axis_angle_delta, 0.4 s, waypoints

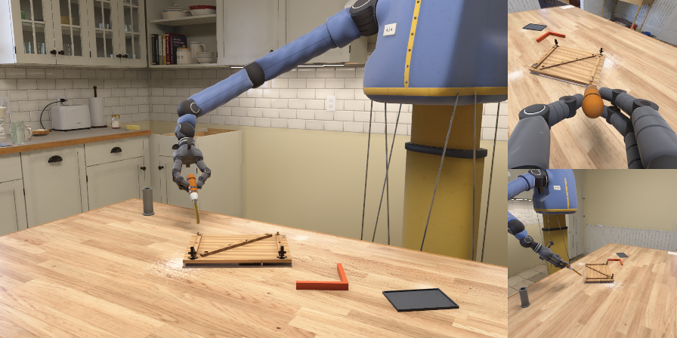R 839 -315 165, 25 74 -63, 95 -32 0, 18, tips 0 -24 175, 15 19 177, -15 13 175. Base. Camera 1497 1141 523, -52 -83 -19, -85 53 0

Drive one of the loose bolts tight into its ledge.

position: 0.0 0.3 -1.0; rotation: 0.91 -0.33 -0.26 0.2; gripper: 0.3; thumb: 0.0 1.9 -0.8; index: 0.0 -2.2 -1.0; middle: 0.0 -0.9 -0.4
base: 0.0 0.0 0.0
